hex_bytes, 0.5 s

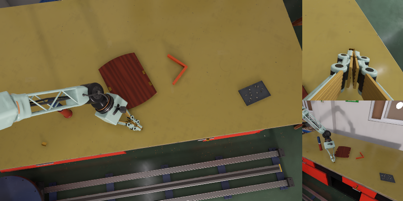R -79 1198 235, 52 82 -24, -42 0 -91, 0. Base. Camera 1235, -1 95 30, 100 1 0

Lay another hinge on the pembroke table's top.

7596FA62F7845948DCFFF800800800
